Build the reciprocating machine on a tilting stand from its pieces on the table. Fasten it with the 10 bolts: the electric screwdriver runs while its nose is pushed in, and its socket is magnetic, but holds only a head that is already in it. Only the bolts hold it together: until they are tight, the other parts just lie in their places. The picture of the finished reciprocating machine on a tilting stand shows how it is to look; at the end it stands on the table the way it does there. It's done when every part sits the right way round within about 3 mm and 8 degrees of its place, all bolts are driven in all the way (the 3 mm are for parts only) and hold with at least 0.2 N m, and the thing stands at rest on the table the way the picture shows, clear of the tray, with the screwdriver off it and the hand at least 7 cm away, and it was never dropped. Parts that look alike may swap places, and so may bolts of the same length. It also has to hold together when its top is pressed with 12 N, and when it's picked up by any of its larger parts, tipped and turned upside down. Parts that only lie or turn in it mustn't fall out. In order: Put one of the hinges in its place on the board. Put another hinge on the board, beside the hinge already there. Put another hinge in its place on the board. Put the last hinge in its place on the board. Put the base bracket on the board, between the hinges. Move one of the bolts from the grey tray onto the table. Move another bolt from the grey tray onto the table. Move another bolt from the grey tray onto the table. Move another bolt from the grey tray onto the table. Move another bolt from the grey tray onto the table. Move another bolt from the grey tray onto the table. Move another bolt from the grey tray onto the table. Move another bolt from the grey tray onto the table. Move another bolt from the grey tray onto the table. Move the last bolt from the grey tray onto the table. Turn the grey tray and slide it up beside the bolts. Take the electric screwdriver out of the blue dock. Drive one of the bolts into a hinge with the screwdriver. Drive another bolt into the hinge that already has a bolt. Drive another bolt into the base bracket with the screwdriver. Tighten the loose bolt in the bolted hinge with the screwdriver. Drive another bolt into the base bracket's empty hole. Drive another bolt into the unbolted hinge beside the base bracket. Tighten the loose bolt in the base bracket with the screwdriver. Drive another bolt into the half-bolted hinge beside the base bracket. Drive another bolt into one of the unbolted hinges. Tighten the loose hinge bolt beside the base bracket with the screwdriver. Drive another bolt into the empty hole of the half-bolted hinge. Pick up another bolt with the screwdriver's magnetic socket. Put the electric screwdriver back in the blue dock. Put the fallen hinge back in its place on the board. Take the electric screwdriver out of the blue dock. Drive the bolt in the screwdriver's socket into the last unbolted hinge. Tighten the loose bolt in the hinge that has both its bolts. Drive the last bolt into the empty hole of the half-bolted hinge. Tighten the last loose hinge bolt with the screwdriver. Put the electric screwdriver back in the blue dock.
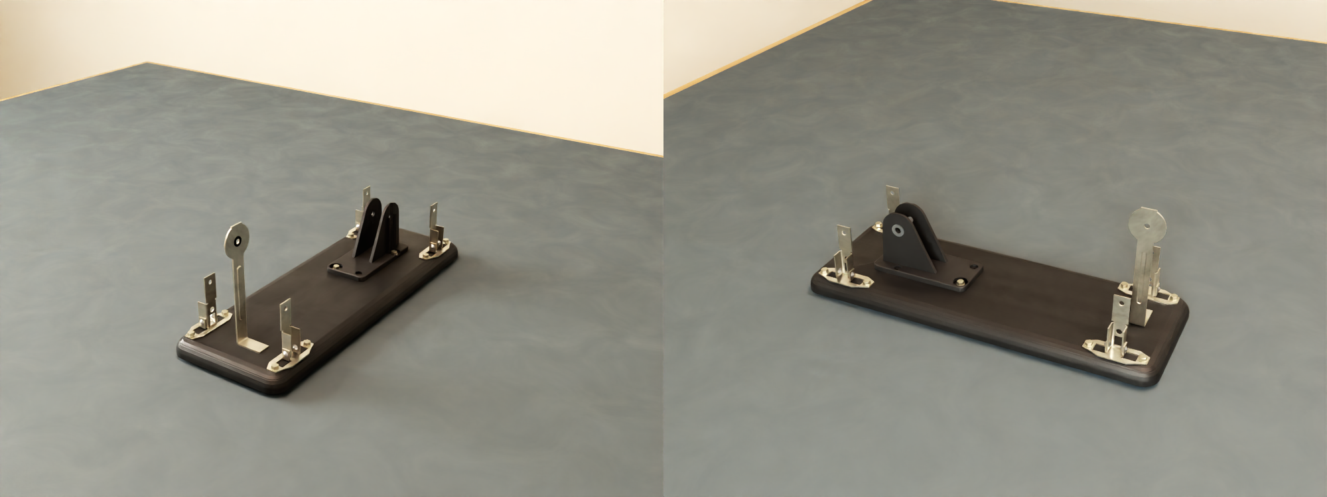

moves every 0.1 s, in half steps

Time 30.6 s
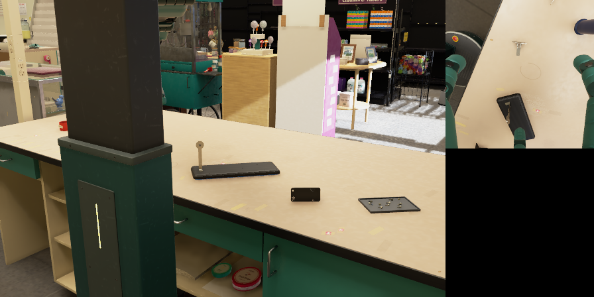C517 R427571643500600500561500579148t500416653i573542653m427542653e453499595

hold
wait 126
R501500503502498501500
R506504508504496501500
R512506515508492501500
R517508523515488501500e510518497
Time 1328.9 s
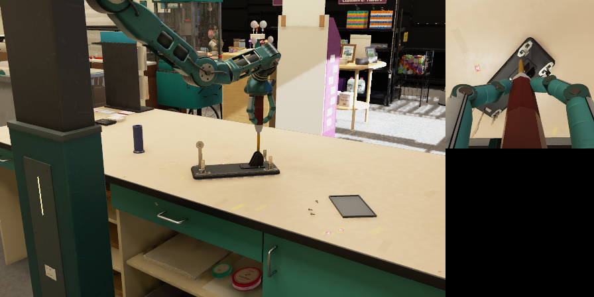C517 R532589642500600501536501407024t500481651i521512651m485509651e483539590

Rt502515493i461490476m528494484
Rt502515492i462490476m528494484
Rt502515492i462490476m528494484
Rt502515493i462490477m528494485
Rt502515493i461490476m528494484
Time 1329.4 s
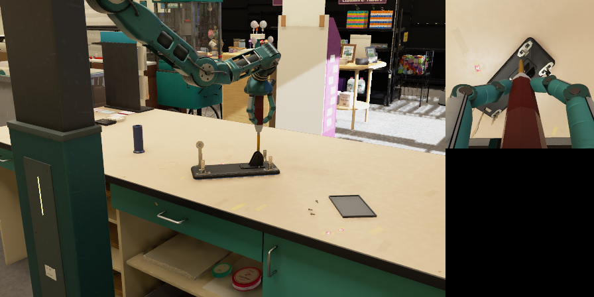C517 R532589642500600501536501407024t500481651i521512651m485509651e483539590

Rt502515493i461490476m528494484
Rt502515492i462490476m528494484
Rt502515492i462490476m528494484
Rt502515493i462490477m528494485
Rt502515493i461490476m528494484
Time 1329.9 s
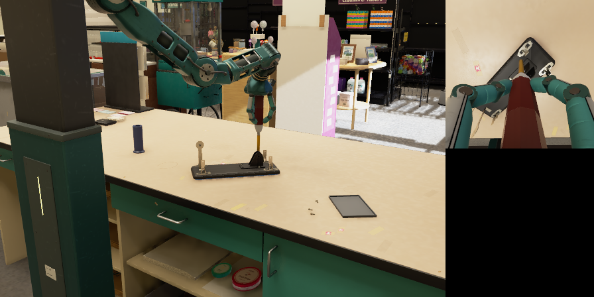C517 R532589642500600501536501407024t500481651i521512651m485509651e483539590

Rt502515493i461490476m528494484
Rt502515492i462490476m528494484
Rt502515492i462490476m528494484
Rt502515493i462490477m528494485
Rt502515493i461490476m528494484
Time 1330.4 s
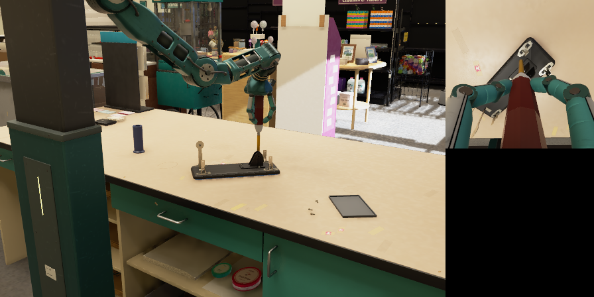C517 R532589642500600501536501407024t500481651i521512651m485509651e483539590

Rt502515493i461490476m528494484
Rt502515492i462490476m528494484
Rt502515492i462490476m528494484
Rt502515493i462490477m528494485
Rt502515493i462490476m528494484
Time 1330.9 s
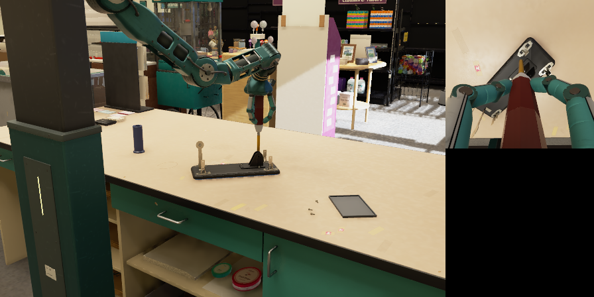C517 R532589642500600501536501407024t500481651i521512651m485509651e483539590

Rt502515493i461490476m528494484
Rt502515492i462490476m528494484
Rt502515492i462490476m528494484
Rt502515493i462490477m528494485
Rt502515493i462490476m528494484
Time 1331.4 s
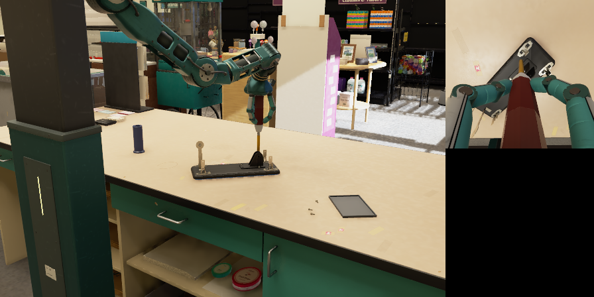C517 R532589642500600501536501407024t500481651i521512651m485509651e483539590

Rt502515493i461490476m528494484
Rt502515492i462490476m528494484
Rt502515492i462490476m528494484
Rt502515493i462490477m528494485
Rt502515493i462490476m528494484
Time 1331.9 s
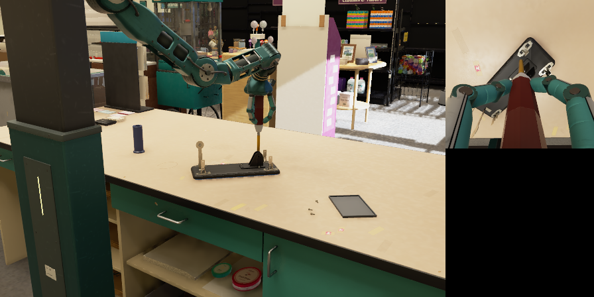C517 R532589642500600501536501407024t500481651i521512651m485509651e483539590

Rt502515493i461490476m528494484
Rt502515492i462490476m528494484
Rt502515492i462490476m528494484
Rt502515492i462490476m528494484
Rt502515493i462490476m528494484
Rt502515493i461490476m528494484
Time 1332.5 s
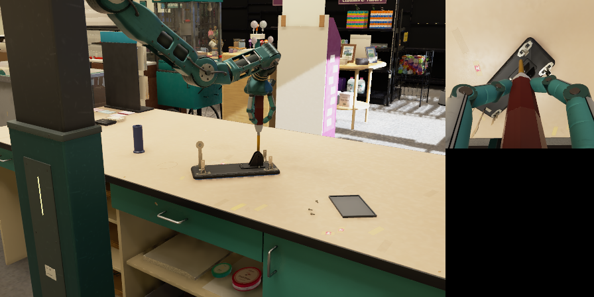C517 R532589642500600501536501407024t500481651i521512651m485509651e483539590

Rt502515493i461490476m528494484
Rt502515493i462490477m528494485
Rt502515492i462490476m528494484
Rt502515492i462490476m528494484
Rt502515492i462490476m528494484
R501500503t502515493i462490476m528494484
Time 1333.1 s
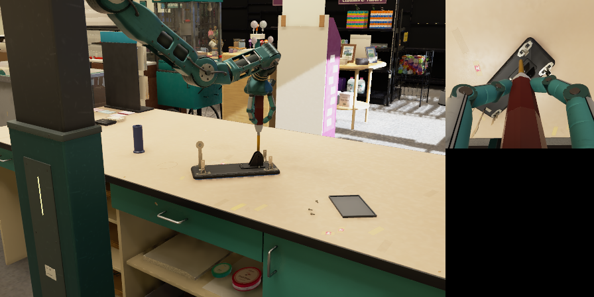C517 R532589642500600501536501407024t500481651i521512651m485509651e483539590

R504506512t502515493i462490476m528494484
R506512519t502514493i462490476m528494484
R505516517t502515493i462490476m528494484
R502512507t502515493i462490477m528494485
R500506500t502515493i462490477m528494485
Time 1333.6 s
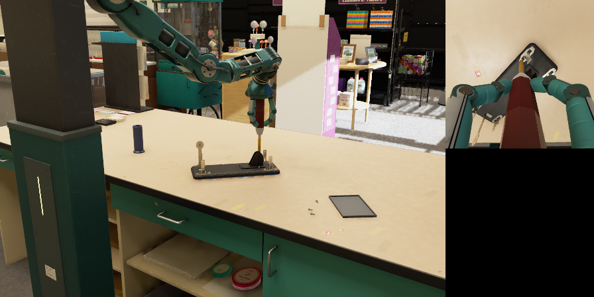C517 R533593645500600500536501407024t500481651i520512651m485509651e484537592

Rt502515492i462490476m528494484
Rt502515492i461490476m528494484
R500496500t502515492i462490476m528494484
Rt502515493i462490476m528494484
Rt502515493i462490476m528494484
Rt502515493i462490476m528494484
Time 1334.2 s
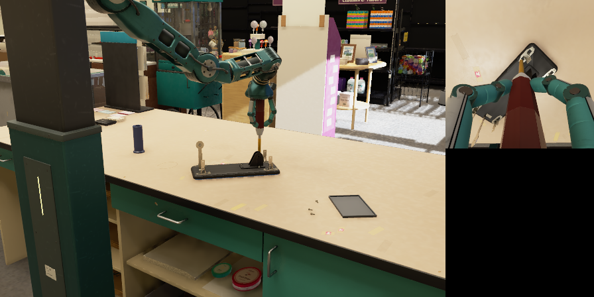C517 R533593645500600501536501407024t500481651i520512651m485509651e484537592

Rt502515493i462490476m528494484
Rt502515493i462490477m528494485
Rt502515492i462490476m528494484
Rt502515492i462490476m528494484
Rt502515492i462490476m528494484
Rt502515493i462490476m528494484
Rt502515493i462490476m528494484
Rt502515493i462490476m528494484
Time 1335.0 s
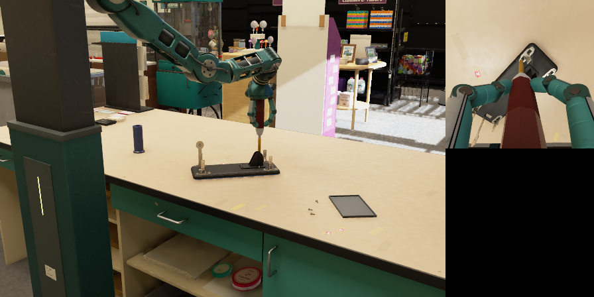C517 R533593645500600501536501407024t500481651i520512651m485509651e484537592

Rt502515493i462490476m528494484
Rt502515493i462490477m528494485
R498498499t502515492i462490476m528494484
R498500499t502515492i462490476m528494484
R500504500t502515492i462490476m528494484
R500506500t502515493i462490476m528494484
